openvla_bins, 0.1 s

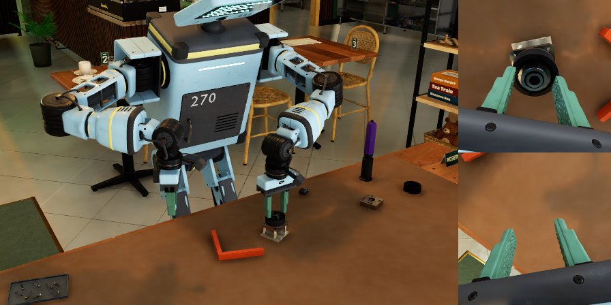R -155 145 1401, 1 91 41, 2 41 -91, 48. L 140 175 1543, 1 91 41, -86 22 -47, 46. Camera 870, -1 -91 -40

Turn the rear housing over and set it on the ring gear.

128 128 128 128 128 128 111 129 121 126 128 128 128 106
